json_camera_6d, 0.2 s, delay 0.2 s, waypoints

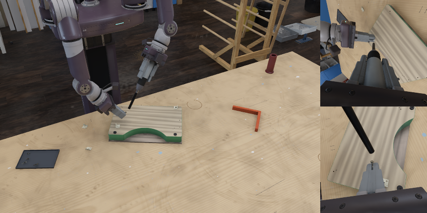R -166 34 1269, 59 52 62, 33 55 -77, 2. L -66 -125 1239, -44 89 13, 74 28 61, 32. Base. Camera 899, -1 -78 -62
{"right": {"position": [-0.166, 0.034, 1.269], "rotation": [0.735, -0.661, -0.154, 0.330, 0.546, -0.770], "gripper": 0.002}, "left": {"position": [-0.066, -0.125, 1.239], "rotation": [-0.508, -0.361, 0.782, 0.742, 0.277, 0.610], "gripper": 0.032}, "base": [0.000, 0.000, 0.000]}

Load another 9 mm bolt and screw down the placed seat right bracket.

{"right": {"position": [-0.164, 0.032, 1.266], "rotation": [0.733, -0.663, -0.150, 0.333, 0.543, -0.771], "gripper": 0.000}, "left": {"position": [-0.065, -0.126, 1.239], "rotation": [-0.507, -0.361, 0.783, 0.747, 0.270, 0.608], "gripper": 0.022}, "base": [0.000, -0.001, 0.000]}
